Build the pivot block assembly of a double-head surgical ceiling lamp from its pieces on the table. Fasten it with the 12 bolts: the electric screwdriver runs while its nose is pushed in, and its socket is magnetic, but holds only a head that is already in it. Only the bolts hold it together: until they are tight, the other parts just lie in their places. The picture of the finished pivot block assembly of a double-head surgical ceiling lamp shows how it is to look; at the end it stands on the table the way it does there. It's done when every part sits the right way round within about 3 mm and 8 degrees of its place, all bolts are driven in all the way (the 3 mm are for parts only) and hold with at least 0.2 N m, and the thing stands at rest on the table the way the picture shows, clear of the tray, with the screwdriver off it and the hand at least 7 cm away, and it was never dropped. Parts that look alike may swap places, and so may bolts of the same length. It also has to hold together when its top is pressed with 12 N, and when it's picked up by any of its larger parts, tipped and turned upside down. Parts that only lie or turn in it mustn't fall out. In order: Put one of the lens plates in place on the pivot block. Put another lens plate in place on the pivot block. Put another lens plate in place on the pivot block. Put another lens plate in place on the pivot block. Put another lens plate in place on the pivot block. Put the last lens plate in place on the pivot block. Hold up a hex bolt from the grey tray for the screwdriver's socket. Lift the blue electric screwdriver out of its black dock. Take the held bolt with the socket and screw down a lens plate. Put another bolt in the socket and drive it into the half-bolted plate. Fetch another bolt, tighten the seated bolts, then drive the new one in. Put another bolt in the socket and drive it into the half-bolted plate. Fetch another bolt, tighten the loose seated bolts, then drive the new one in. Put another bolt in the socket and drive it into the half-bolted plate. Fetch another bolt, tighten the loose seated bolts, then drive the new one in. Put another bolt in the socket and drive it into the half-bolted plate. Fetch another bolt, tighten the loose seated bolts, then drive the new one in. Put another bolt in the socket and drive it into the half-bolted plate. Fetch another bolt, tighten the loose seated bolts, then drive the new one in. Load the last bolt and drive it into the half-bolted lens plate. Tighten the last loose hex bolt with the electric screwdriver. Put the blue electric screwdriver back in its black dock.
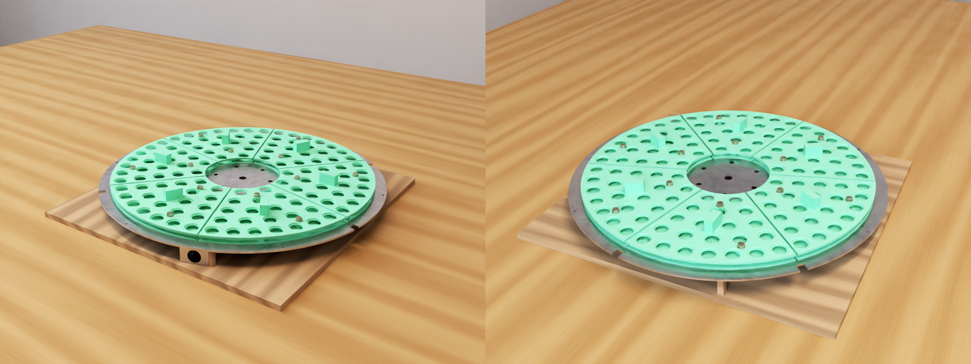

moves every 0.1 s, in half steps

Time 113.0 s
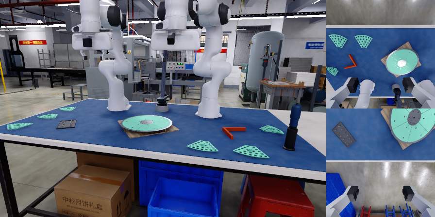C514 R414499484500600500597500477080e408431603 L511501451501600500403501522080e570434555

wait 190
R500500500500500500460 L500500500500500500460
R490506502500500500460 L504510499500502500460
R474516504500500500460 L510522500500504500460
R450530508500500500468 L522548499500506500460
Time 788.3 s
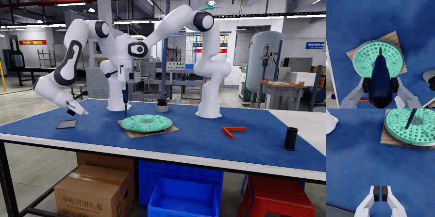C514 R386575513563566541555499417004e387452564 L443540520501600499497501600036e550442548

R443508526481476525500
R443510528481476525500
R443510528481478523500
R445508528481478523500
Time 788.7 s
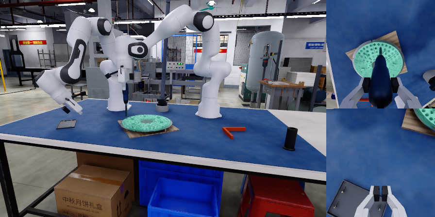C514 R376577518545579541567499426004e389447570 L443541520501600499497501600036e550442548

R443508526479478522500
R442508524476478520500
R443508526476478520500
R445508526476478520500
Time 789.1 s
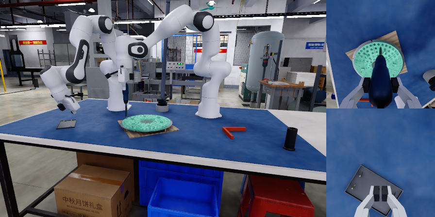C514 R362579525524592531580499440004e390443576 L443541520501600499497501600036e550442548

R445508526476478518500
R446512525475478516500
R452516522473478517500
R461524518475480514500
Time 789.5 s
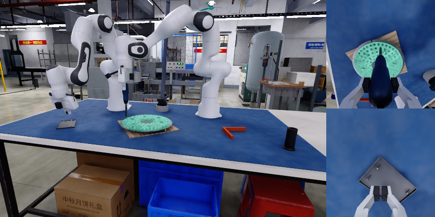C514 R351581530509598516589499454004e389441581 L443541520501600499497501600036e550442548

R470526511476482512500
R479528507480484511500
R485524506482486509500
R491518506487490505500
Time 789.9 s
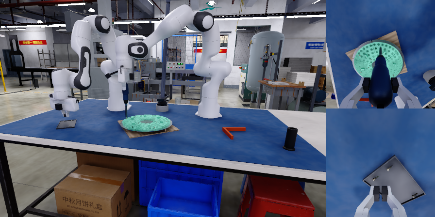C514 R346586531501600502593499464004e386442580 L443541520501600499497501600036e550442548

R493512506493496504500
R496508501497486503500
R498504500498468500500
R500500500500444500500
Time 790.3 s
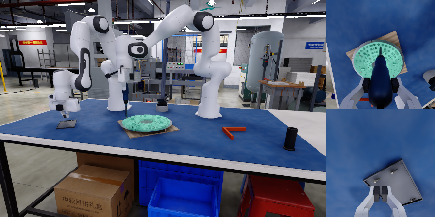C514 R346588531500600500598500482004e384443579 L443541520501600499497501600036e550442548

R500500500500418500500
R500500500500404500500
R500500500500402500500
R500500500500400498500
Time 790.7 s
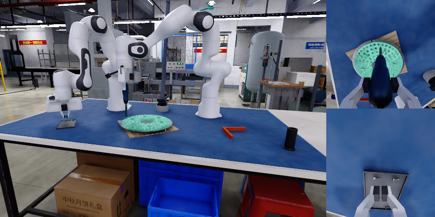C514 R346588531500600500586500551004e380443582 L443541520501600499497501600036e550442548

R500500502500400498500
R500500500500402498500
R500500500500402500500
R498500500498402500500
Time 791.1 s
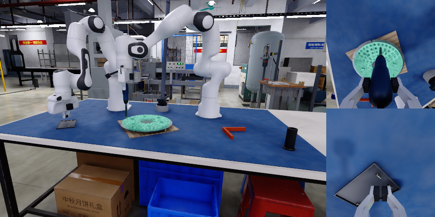C514 R346588531500600501526499597004e376443585 L443541520501600499497501600036e550442548

R500500500500402498500
R500500500500416498500
R500500500500438500500
R500500500500464500500
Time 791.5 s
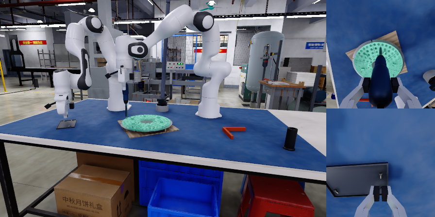C514 R346588531499600501469499595004e372444588 L443541520501600499497501600036e550442548

R500500500
hold
hold
hold
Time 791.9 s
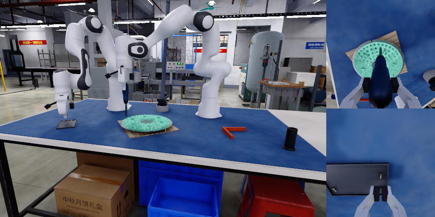C514 R346588531500600501468499595004e372444588 L443541520501600499497501600036e550442548

hold
hold
hold
hold
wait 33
